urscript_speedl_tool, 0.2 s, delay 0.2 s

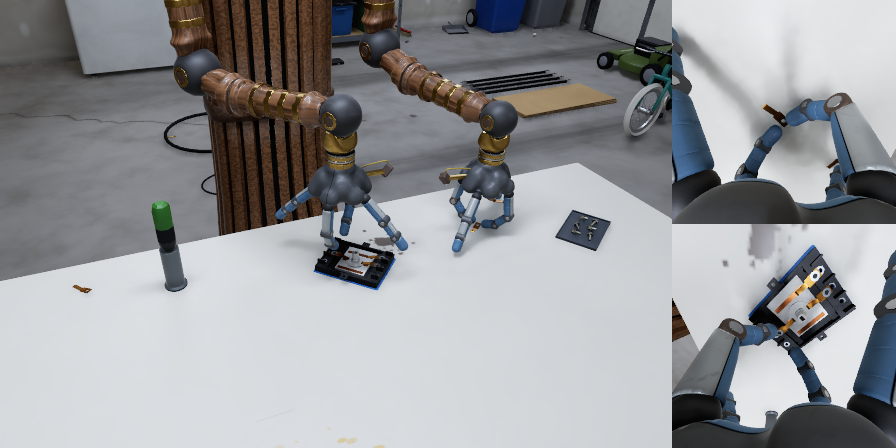R 13 675 964, 0 100 0, -40 0 -92, 34, tips 0 -27 179, 146 0 158, 0 27 179, -146 0 157. L 365 741 1112, 0 100 1, -84 -1 55, 15, tips 0 17 163, 146 0 157, 0 -17 163, -144 0 160. Base. Camera 745, 0 56 83, 100 -1 0

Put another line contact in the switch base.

speedl(in_tool([0.000, 0.000, 0.000, 0.00, 0.00, 0.00]), a=5) # right
rq_move(210) # right
set_thumb([0.000, 0.000, 0.000]) # right
set_index([0.000, 0.000, 0.000]) # right
set_middle([0.000, 0.000, 0.000]) # right
set_ring([0.000, 0.000, 0.000]) # right
speedl(in_tool([-0.005, -0.002, 0.008, 0.00, 0.00, 0.00]), a=5) # left
rq_move(236) # left
set_thumb([0.000, 0.000, 0.000]) # left
set_index([0.000, 0.000, 0.000]) # left
set_middle([0.000, 0.000, 0.000]) # left
set_ring([0.000, 0.000, 0.000]) # left
set_base([0.000, 0.000, 0.00])
